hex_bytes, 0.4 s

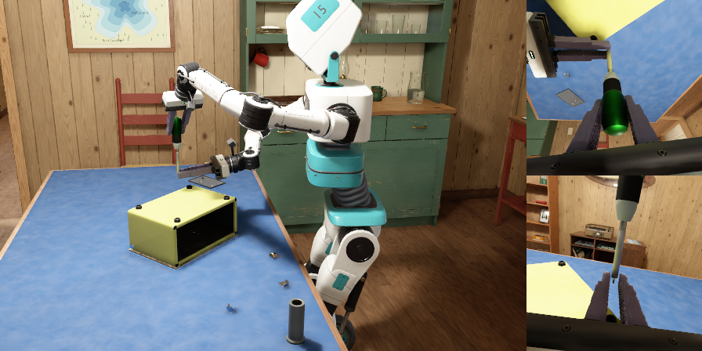R -286 624 1815, -96 13 -25, -25 0 97, 15. L -299 464 1819, -28 84 48, -87 0 -50, 38. Base. Camera 829, 0 33 95, 100 -1 0

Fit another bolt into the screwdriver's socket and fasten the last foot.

7F680C7628047ED812E1E7F97F27F6800800800FEF800800800
